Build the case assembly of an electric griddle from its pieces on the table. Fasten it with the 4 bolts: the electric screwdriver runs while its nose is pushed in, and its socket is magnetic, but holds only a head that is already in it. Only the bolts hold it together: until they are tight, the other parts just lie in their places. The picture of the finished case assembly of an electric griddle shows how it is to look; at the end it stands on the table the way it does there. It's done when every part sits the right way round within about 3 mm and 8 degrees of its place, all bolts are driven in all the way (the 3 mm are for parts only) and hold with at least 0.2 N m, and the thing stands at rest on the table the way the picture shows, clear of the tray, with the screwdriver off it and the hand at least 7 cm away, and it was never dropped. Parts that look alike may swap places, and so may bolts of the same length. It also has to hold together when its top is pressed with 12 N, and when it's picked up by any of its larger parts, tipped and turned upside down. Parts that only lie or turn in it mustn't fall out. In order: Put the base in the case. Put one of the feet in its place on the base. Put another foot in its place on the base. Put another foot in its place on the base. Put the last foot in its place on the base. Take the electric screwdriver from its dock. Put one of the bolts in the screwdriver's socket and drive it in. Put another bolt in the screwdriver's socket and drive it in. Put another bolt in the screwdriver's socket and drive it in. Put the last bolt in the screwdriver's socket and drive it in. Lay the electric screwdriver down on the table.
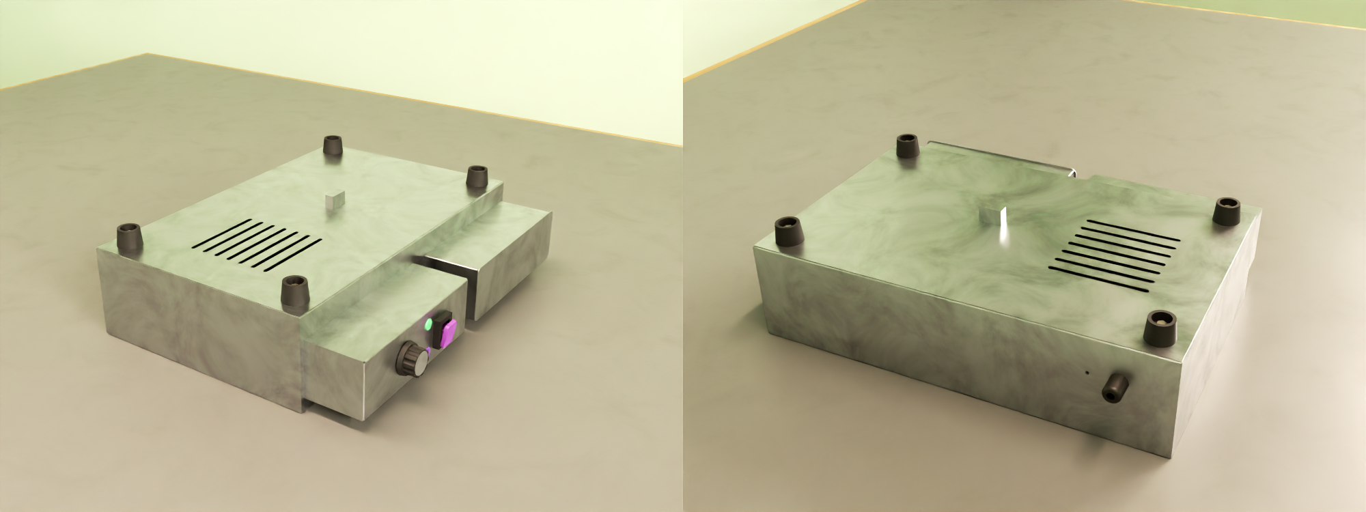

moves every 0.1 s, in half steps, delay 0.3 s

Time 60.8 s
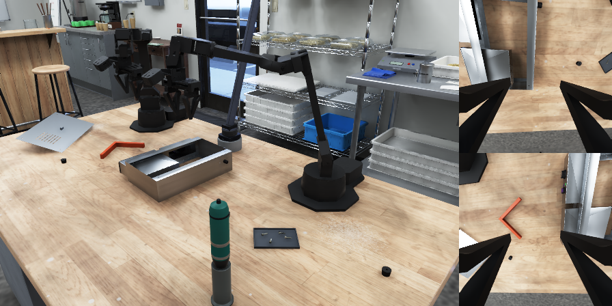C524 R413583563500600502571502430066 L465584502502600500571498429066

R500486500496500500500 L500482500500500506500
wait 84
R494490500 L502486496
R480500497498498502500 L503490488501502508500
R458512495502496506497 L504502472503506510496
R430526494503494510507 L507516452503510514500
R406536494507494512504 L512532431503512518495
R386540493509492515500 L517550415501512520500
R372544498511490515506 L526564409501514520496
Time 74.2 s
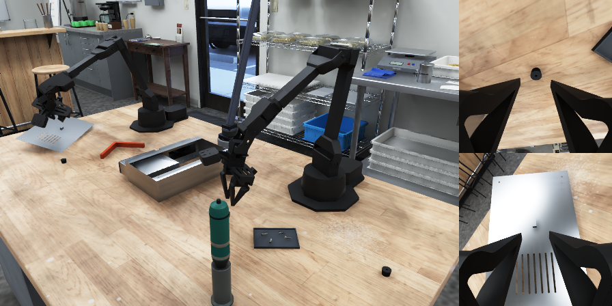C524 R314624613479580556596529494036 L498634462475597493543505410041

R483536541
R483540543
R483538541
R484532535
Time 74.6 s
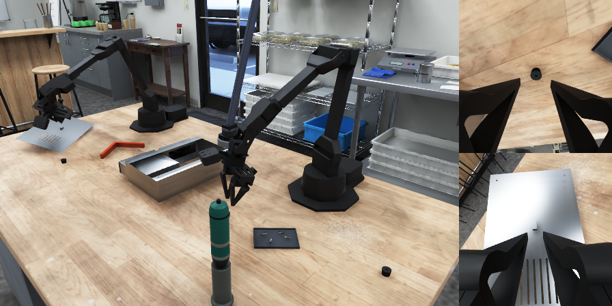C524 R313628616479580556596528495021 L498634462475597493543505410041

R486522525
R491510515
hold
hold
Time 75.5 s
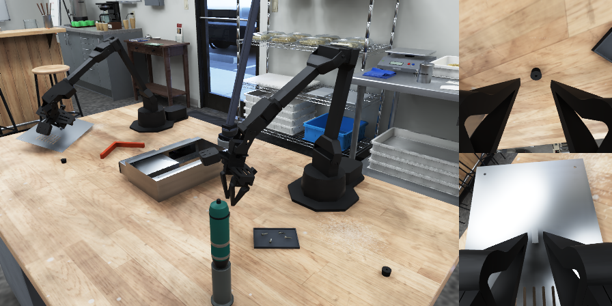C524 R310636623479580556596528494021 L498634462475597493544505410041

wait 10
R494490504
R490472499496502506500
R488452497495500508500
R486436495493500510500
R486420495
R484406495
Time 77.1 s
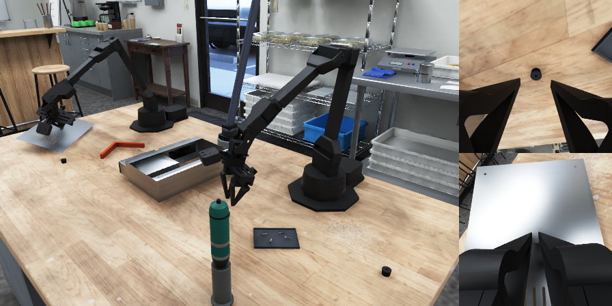C524 R310636623479580556596528495008 L498634462475597493544505410041

R484400495
R487398487495496510500
R490400473495492510500
R491416451498484506500
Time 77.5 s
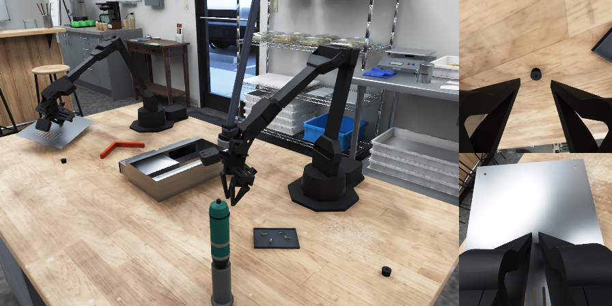C524 R310631623479581555596528495008 L498634462475597493544505410041

R495434426498474502500
R502444402498464500500
R509452386496458500500
R518460379498454500500
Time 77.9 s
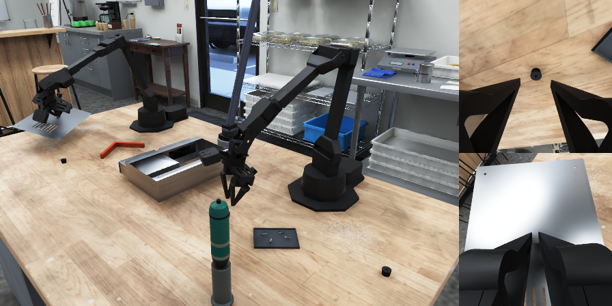C524 R310622621478581555596528497008 L498634462475597493544505410041

R524460377496454500500
R530460380498454500500
R536460380498454500500
R542462380498454500500
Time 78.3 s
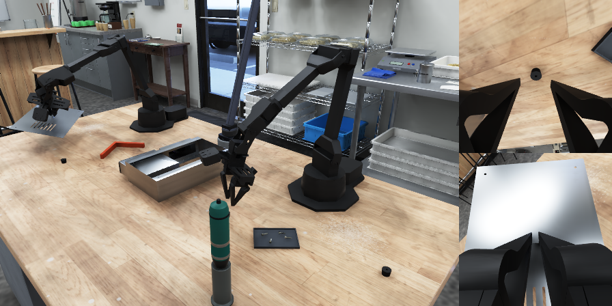C524 R312617606470581550595525517008 L498634462475597493544505410041

R550464377496454500500
R556464379496454500500
R560464382498454500500
R561462390498456500500
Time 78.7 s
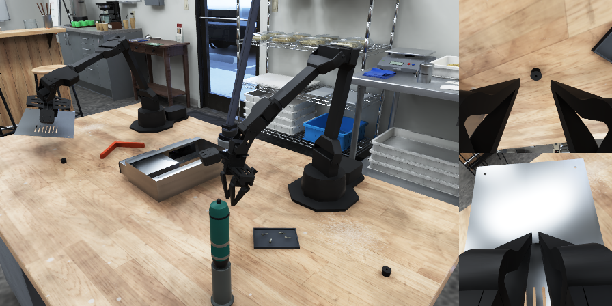C524 R318614588461582542589521541008 L498634462475597493544505410041

R563460396498456500500
R564458402498456500500
R568456404498456500500
R574454405496456500500
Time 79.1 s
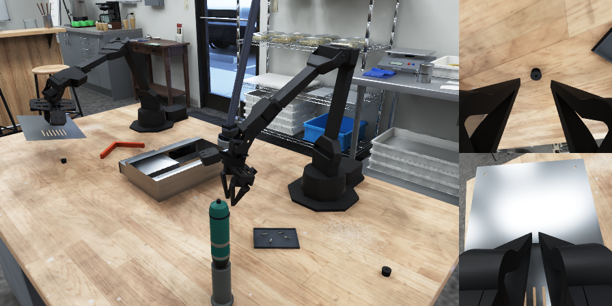C524 R328612570454583532576518562008 L498634462475597493544505410041

R582454407496456500500
R588456409496456500500
R594460414496456502500
R595462418496456502500
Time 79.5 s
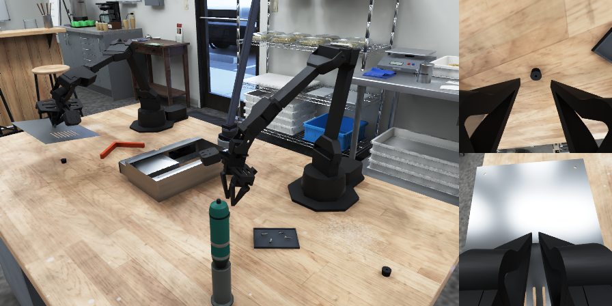C524 R339609556450584522560515579008 L498634462475597493544505410041

R599466420496456502500
R603470424496456502500
R609474429496458502500
R612476433496458502500
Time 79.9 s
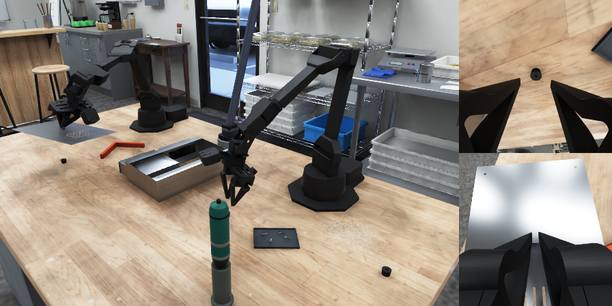C524 R353607544448585511540513591008 L498634462475597493544505410041

R614476435496456500500
R612472439496456500500
R610468445496458502500
R611468449494458502500
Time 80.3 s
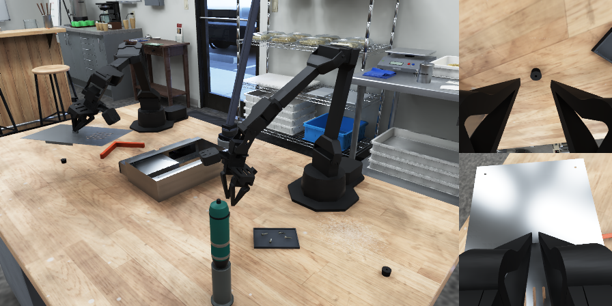C524 R370607534447585500518511598008 L498634462475597493544505410041

R615472455494458502500
R619476459494458502500
R621478464496458502500
R622476468496458500500
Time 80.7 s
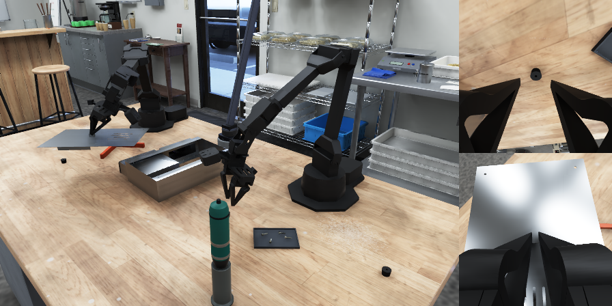C524 R388607526449585490495508600008 L498634462475597493544505410041

R624474470494458500500
R628472476494460500500
R631472482494460502500
R631472488494460502500
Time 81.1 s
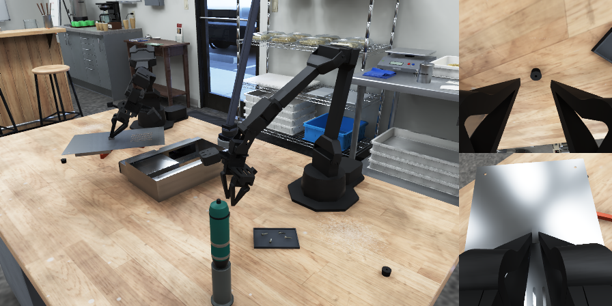C524 R406608521452585481473506596008 L498634462475597493544505410041

R629474492494458502500
R627472494494458500500
R622472498494460500500
R616468501492464499500
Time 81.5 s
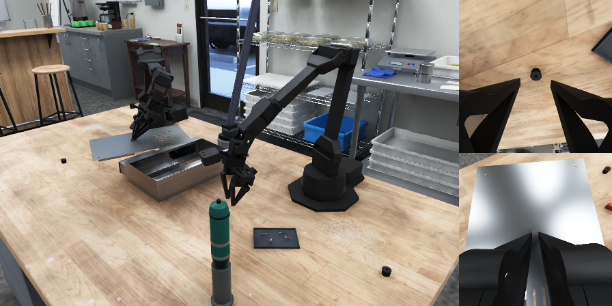C524 R426609519456585472453505588008 L498634462475597493544505410041

R606466505492466499500
R588464504492472499500
R564464502492480497500
R538464498492488497500
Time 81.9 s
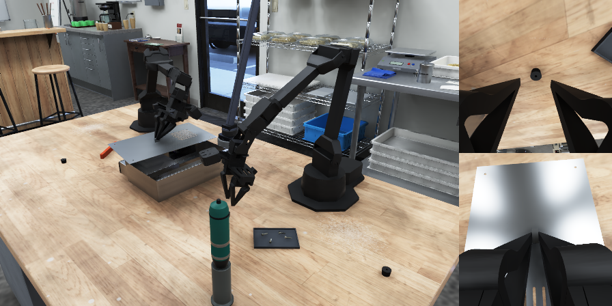C524 R444610520462585464435503576008 L498634462475597493544505410041

hold
hold
hold
hold
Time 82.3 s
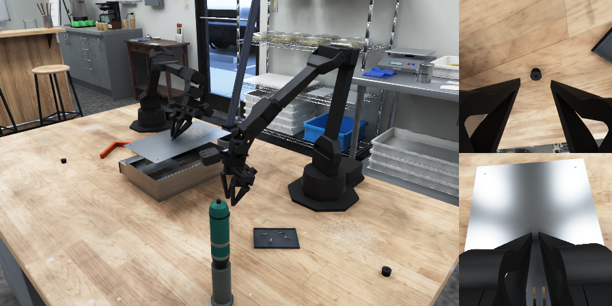C524 R456610522467585460426502567008 L498634462475597493544505410041

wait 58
R500468494492500497500
R498468498490502499500
R498472500
R498478502490504501500
R500486502490504501500
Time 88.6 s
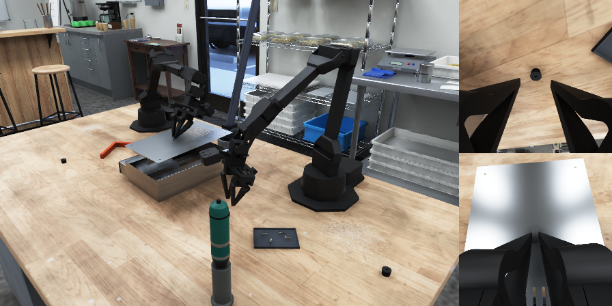C524 R457609522467585460425502567008 L498634462475597493544505410041

R504500500
R506512500492502501500
R506516500
R506516500
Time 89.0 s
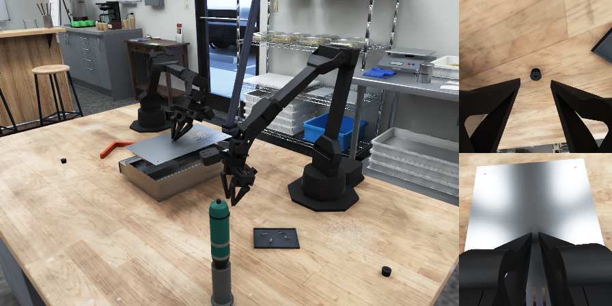C524 R456612522464585460427502569008 L498634462475597493544505410041

R506516498
R506510498
R506502496
R506492496
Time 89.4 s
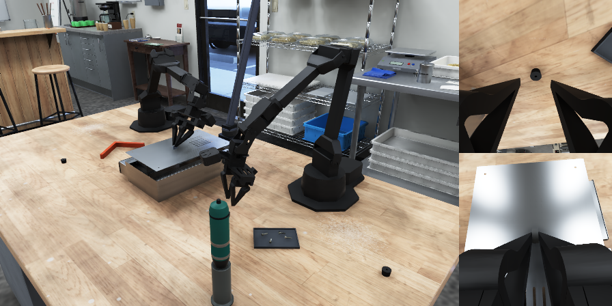C524 R456619523463584460428502570008 L498634462475597493544505410041

hold
hold
hold
hold
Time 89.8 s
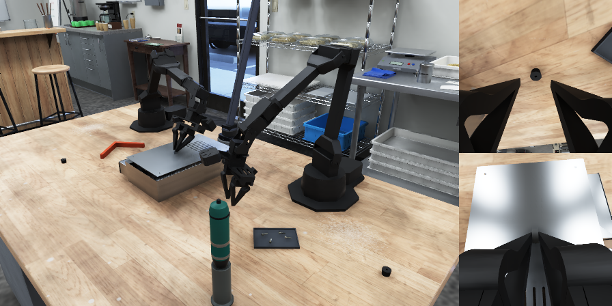C524 R456623523463584460428502569008 L498634462475597493544505410041

hold
hold
hold
hold
hold
hold
hold
hold
hold
hold
hold
R504476494
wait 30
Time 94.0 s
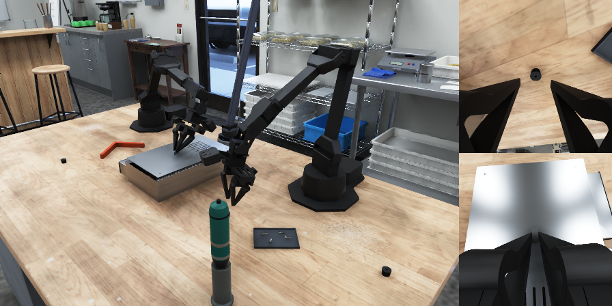C524 R456623523463584460428501569008 L499634462475597493544505410041

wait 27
R502476494
R502478494
R500484494
R498486494
R496488494
R496488494
R495488492494500498500
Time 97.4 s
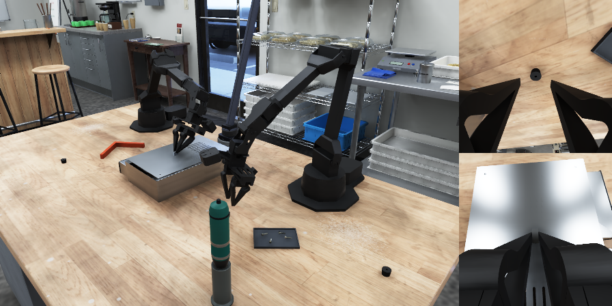C524 R456624524463584460428501569008 L499634462475597493544505410041

R495488490
R493490490
R493492492
hold
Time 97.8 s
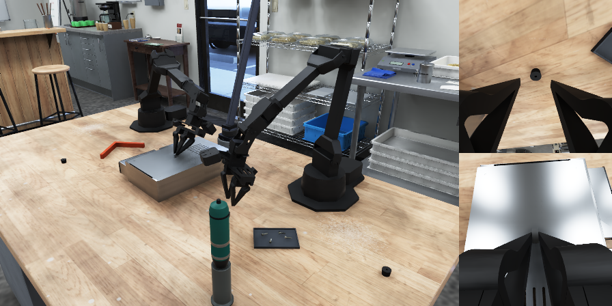C524 R456626524464584460428502569008 L499634462475597493544505410041

hold
hold
hold
hold
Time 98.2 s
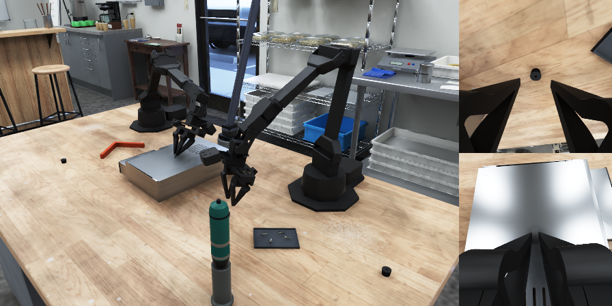C524 R456626523464584459427502568008 L499634462475597493544505410041

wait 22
R494488496
R496482494496500498500
R498474494494500496500
R498468494494500496520
hold
R498466494
hold
hold
hold
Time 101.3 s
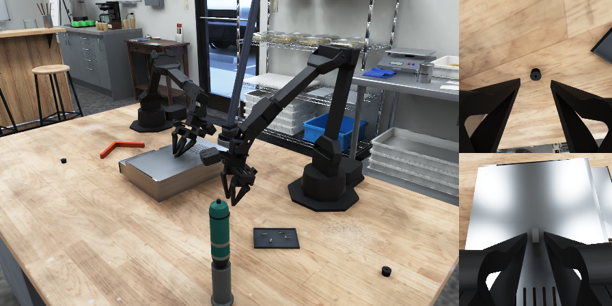C524 R457626523464584459427503568026 L499634462475597493544505410041

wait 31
R501456492492500495504 L492494495498500504494
R503440490490500495500 L490506495
R503420488 L488520495498500504494
R499402488488502493500 L486538495
R487394485487508489504 L488544495
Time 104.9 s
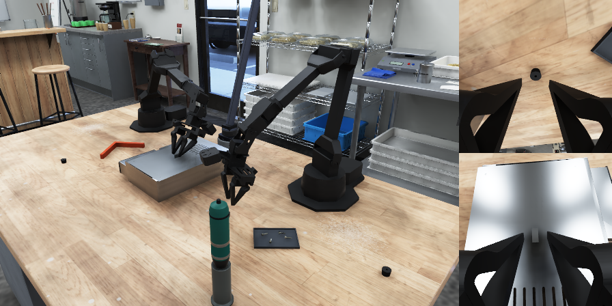C524 R456626523464584459427502568032 L498633462474596493544505410035

R465392484485518483500 L490542495
R433408480485532477500 L494530498
R399432478484548471500
R375452476482560467500 L498506498500500502494
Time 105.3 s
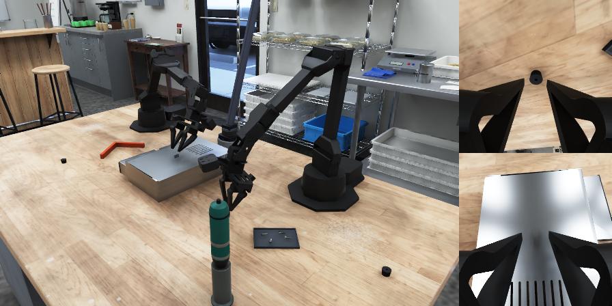C524 R456620523464584459428504569036 L497639461474596492544505410030

R359464479482568465500
R355470487482572463504 L498498498500500502494
R356470493480574463500 L498498498500500502494
R358470501478574463500 L498498500500500502494
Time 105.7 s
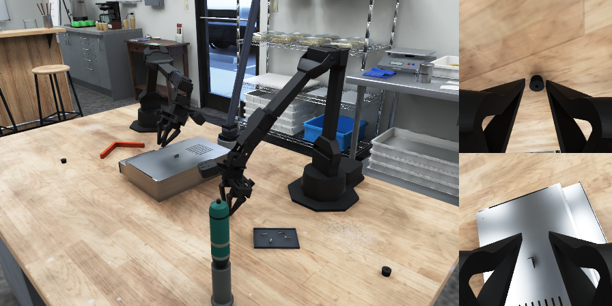C524 R442616520466587464449515585036 L496642461474596492544505410024

R357470507478576465500 L498498500500500500494
R359468511476576464500
R361466517476578466500 L498498500498500500494
R366466522476578466500
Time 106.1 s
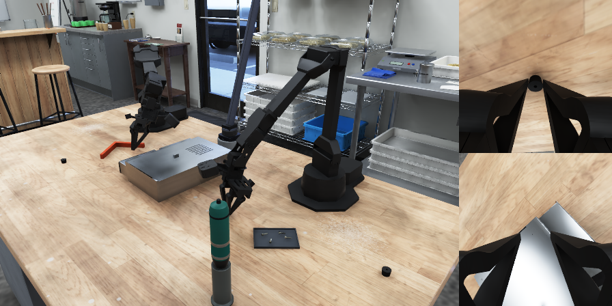C524 R420618519469591472491527596040 L496642461473596492544505410019

R372470528476580468503
R378478530476580468500 L498498500500500502500
R380484532476580470500
R381490537476578470496
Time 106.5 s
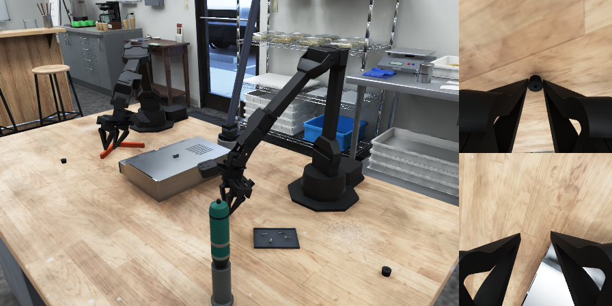C524 R398618522474594476537532587040 L496642461474596492544504410019

R381494543476578472500
R383496547476580474500
R387496551475580476500
R392496555475580476500
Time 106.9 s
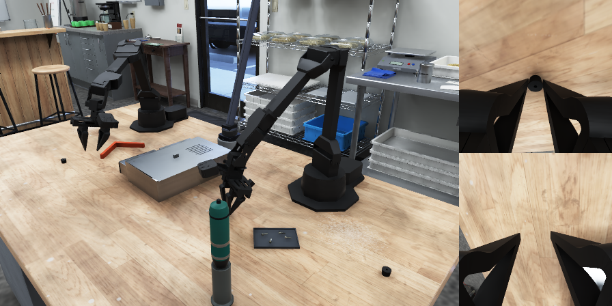C524 R379622528480596478576529558039 L496642461474596492544505410019

R398496556475580478500
R402496558475580478500
R406494562475582478504
R412492565475578480500
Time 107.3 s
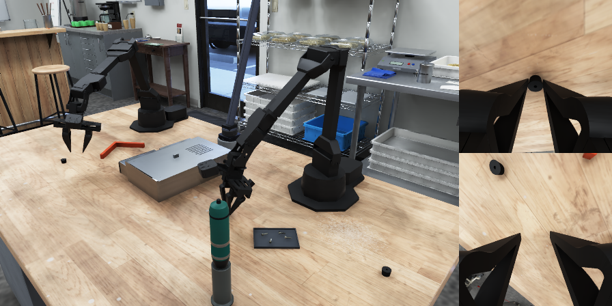C524 R362627537484596478597520517039 L496642461474596492544505410019

R420488563477574483500
R434484556479562487500
R449480543483548491500
R466476528486530497500
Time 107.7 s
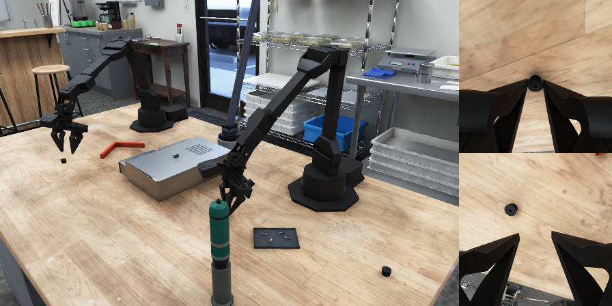C524 R347631547486596476596507471043 L496642461474596492544505410019

hold
R490470501492508503503
R494470498492504503500
R494468496
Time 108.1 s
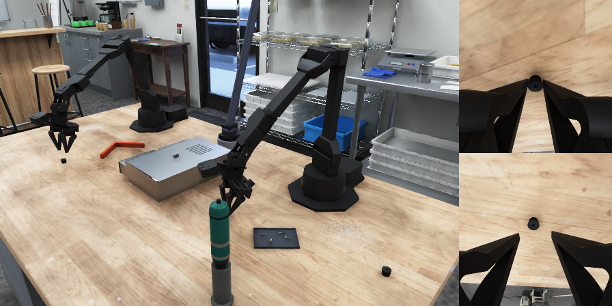C524 R340633555486596475585499448043 L496642461474596492544505410019

R494468496492502503494
hold
hold
hold
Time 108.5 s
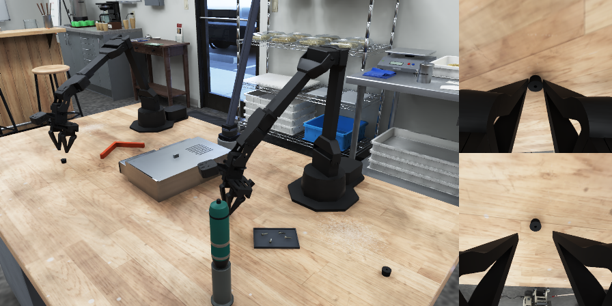C524 R340633555486596475585499447044 L496642461474596492544505410019

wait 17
R494470494 L498496500
R501470482490502499500 L492480495498500504500
R514470467488506495500 L486460493498498506500
R535464446483510485500 L476440494495498510500
R557456427477512477500 L460422495493498518500
R578450413474514468500 L434416498490498527500
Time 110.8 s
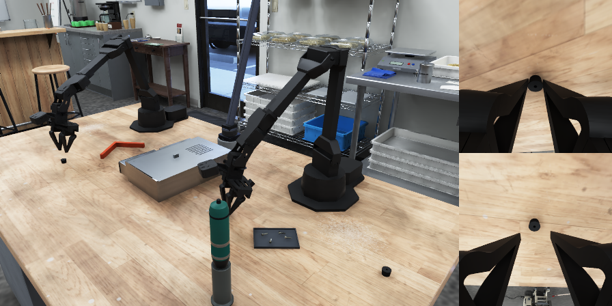C524 R340633555487596474584497446040 L497642461474596492544505410019

R588444405472516462500 L410416498489498539500
R596438402473518456500 L386418499487496549500
R606434403473518454503 L368418502488494559500
R610430407475516452500 L361414509490496565500
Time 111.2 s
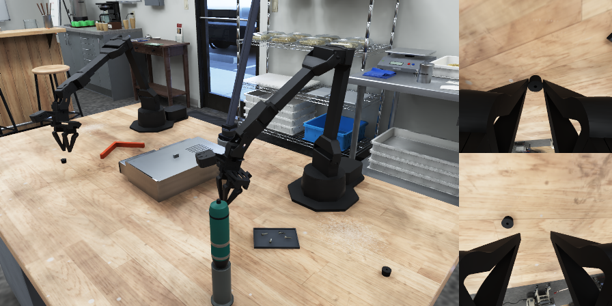C524 R349629546497594466578481441040 L492635461468594490546505411019

R612426411475512452496 L363410517492498568500
R613422417475510452500 L372404528496498570500
R613420421477510450500 L377396540500500570500
R613416427479508451500 L387390549504504570500
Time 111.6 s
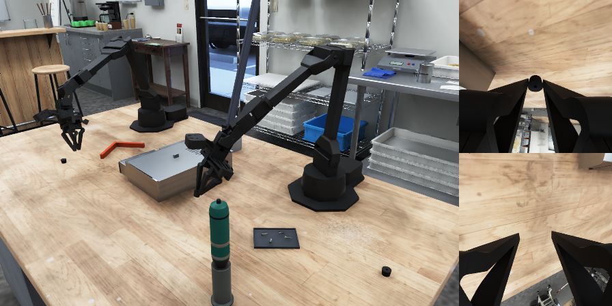C524 R365622533517588455564455437043 L474625462444581484546514412019

R613410429479506449500 L394386555506506570500
R612404435481504449500 L406380562510508571500
R612396441481502447503 L415376581514512571500
R610392447483500447500 L429370580518514569500
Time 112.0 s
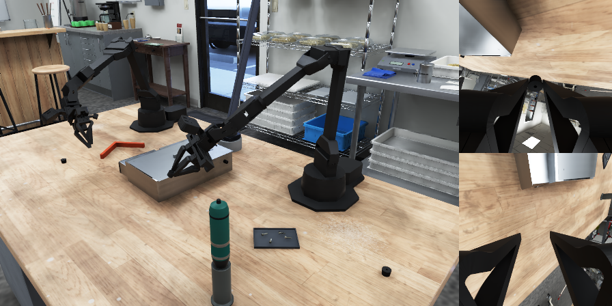C524 R382613522536576446545435439039 L457612467420557483539530413019

R609388453483498447495 L439366578520516569500
R609384461485496447500 L451362583522520568500
R610378467485494445500 L460362588524522568500
R610372475487492445500 L474366589524524564500
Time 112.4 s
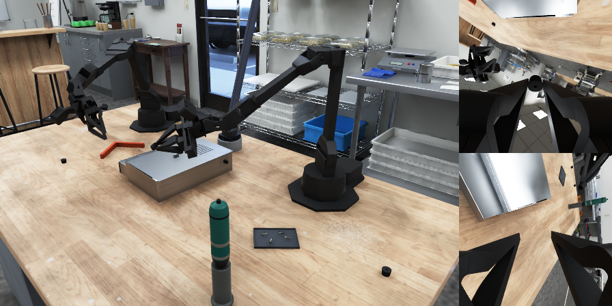C524 R399601514554559440523421443041 L445596479404527492521547414019

R607368481488492443500 L487376583524524560500
R599368486489490447500 L496396566521520547500
R587374491489490451500 L501418550514516537500
R570392496491490459500 L502440530508510525500
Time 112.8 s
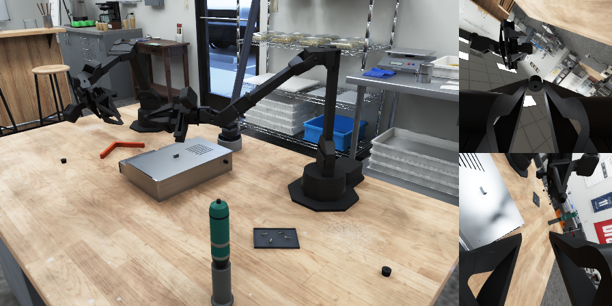C524 R416586509570538440500415447037 L440579492400495504493561421019

R550414499492492469500
R532438500 L499468508
R518456501493498490500
L498474506501502508500
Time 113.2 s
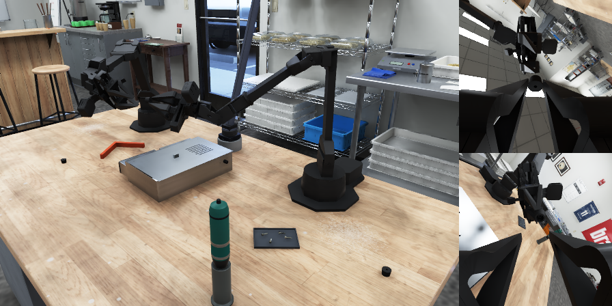C524 R429571508580518443482416448037 L440570499403478511477564427019

hold
hold
hold
hold
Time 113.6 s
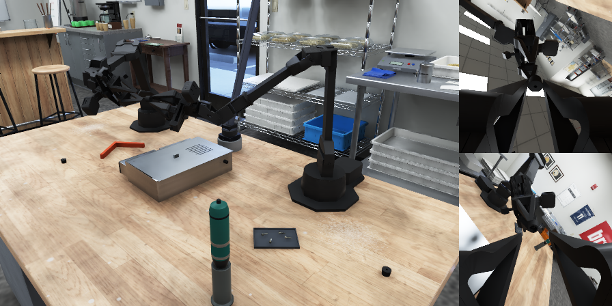C524 R431568508581513443477417449037 L440570499403478511477564427019

hold
hold
L500474504
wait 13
R506474502494498500496
R512476501
R522476497
R535478490494498500506
R545480485
R545482485
R539482488
